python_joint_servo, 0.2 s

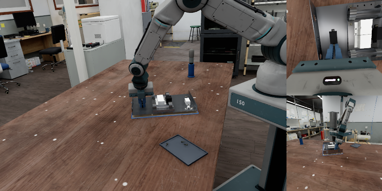R joints 25 54 -28 99 10 28 71, 400 -433 36, -16 -26 -95, -86 51 0, 6. Torso joints 524. Base. Camera 864 394 497, -45 -80 -40, -85 52 -7
arm.servo_j([0.434, 0.946, -0.484, 1.720, 0.169, 0.482, 1.239])
arm.gripper.move(0.006)
torso.move(0.524)
base.move(0.000, 0.000, 0.000)

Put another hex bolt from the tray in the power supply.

arm.servo_j([0.433, 0.949, -0.484, 1.719, 0.169, 0.481, 1.241])
arm.gripper.move(0.004)
